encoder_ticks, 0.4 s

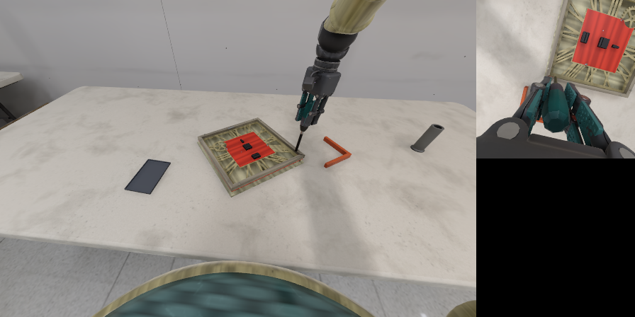R joints 162 -9 -2 108 14 -57 50, 665 -162 947, -4 5 -100, 83 55 0, 27. Torso joints 407. Base. Head 6 44. Camera 132 9 1258, 71 8 -70, 11 -99 0
3889,1950,2031,3280,2207,1404,2611,27,407,0,0,2048,2119,2553

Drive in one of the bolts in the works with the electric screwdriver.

3900,1949,2029,3269,2205,1381,2614,1,407,0,0,2048,2119,2554
